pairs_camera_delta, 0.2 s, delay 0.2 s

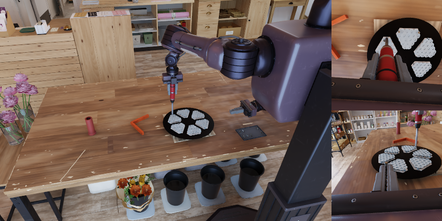R 382 7 1308, -97 22 -8, -19 -56 80, 2. L 39 -107 1339, 2 82 58, 98 -13 15, 29. Base. Camera 1644, -1 -82 -58

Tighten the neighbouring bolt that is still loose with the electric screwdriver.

R: position x=+0 y=+0 z=+0 grip=-1 | L: position x=+0 y=+4 z=+2 rotation rx=-0.2 ry=-0.1 rz=+0.1 grip=-29
